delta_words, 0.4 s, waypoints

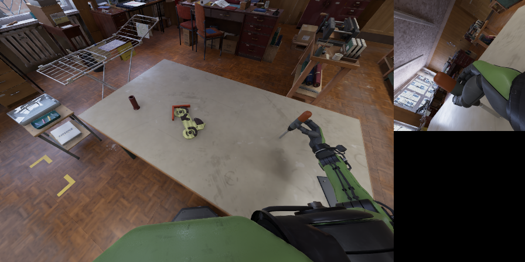R 526 521 432, -68 -6 74, 73 9 68, 33, tips 14 26 124, 23 74 125, 6 74 125, -10 43 56. Base. Head -5 54. Camera 1446, 0 81 59, 100 0 0

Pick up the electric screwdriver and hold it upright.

R left 1 away 1 tipnear 1 tipright 1 close 1t501501500i500500500m500500500r500500500 B500500500
